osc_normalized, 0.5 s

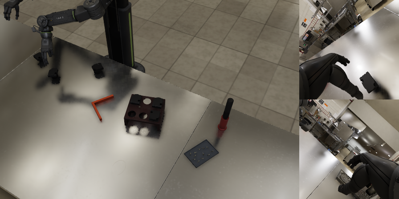R 547 -272 285, 49 7 -87, 86 12 50, 56, tips 12 5 104, 20 74 105, 5 74 106, -9 34 55, -18 33 50. L 612 25 162, -1 1 -100, -86 -51 1, 81, tips 13 8 104, 20 -87 105, 5 -87 105, -8 -33 56, -18 -33 50. Base. Camera 1443 1196 1326, -56 -33 -76, -50 86 0

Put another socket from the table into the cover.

[0.000, 0.000, 0.000, 0.000, 0.000, 0.000, -0.40, 0.000, 0.000, 0.000, 0.000, 0.000, 0.000, 0.000, 0.000, 0.000, 0.000, 0.000, 0.000, 0.000, 0.000, 0.000, 0.016, 0.004, -0.310, -0.017, -0.009, 0.015, -1.00, 0.000, 0.000, 0.000, 0.000, 0.000, 0.000, 0.000, 0.000, 0.000, 0.000, 0.000, 0.000, 0.000, 0.000, 0.000, 0.000, 0.000, 0.000]
